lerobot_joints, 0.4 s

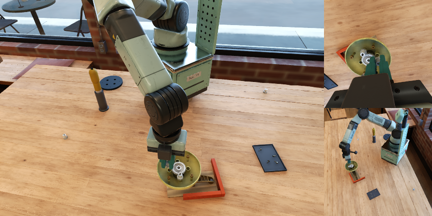R joints -23 59 49 94 -53 53 47, 310 394 148, 0 0 -100, 71 -70 0, 11. Camera 496 680 667, -39 -63 -67, -83 55 -4
{"j1.pos": -22.6, "j2.pos": 58.9, "j3.pos": 48.6, "j4.pos": 94.0, "j5.pos": -53.4, "j6.pos": 53.1, "j7.pos": 46.6, "grip.pos": 12}

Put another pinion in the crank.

{"j1.pos": -23.1, "j2.pos": 59.9, "j3.pos": 47.6, "j4.pos": 93.9, "j5.pos": -54.1, "j6.pos": 52.0, "j7.pos": 47.0, "grip.pos": 9}
